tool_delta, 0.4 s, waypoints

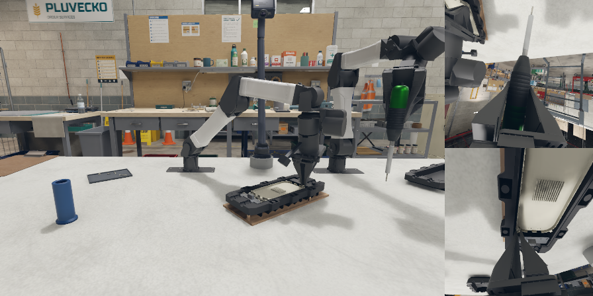R 243 259 678, 16 97 20, -78 0 62, 6. L 433 59 602, -58 57 -58, 71 0 -71, 35. Camera 312, 0 22 98, 100 0 0

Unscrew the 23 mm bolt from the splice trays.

R500500500500500500494 L500500500500500500490
